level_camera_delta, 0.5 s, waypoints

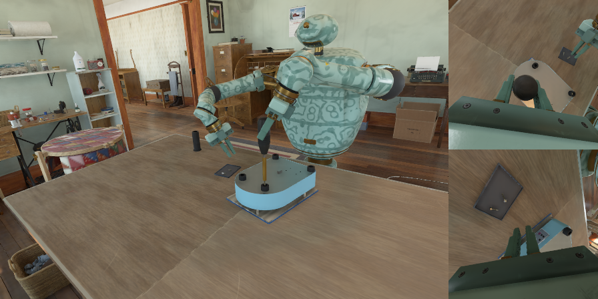R -3 425 1031, 46 89 -6, 84 -41 35, 12. L 99 251 749, -46 87 15, 31 0 95, 37. Base. Camera 535, -3 37 93, 100 8 0

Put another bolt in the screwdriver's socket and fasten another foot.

R484527510481439522510 L500499500500500500490
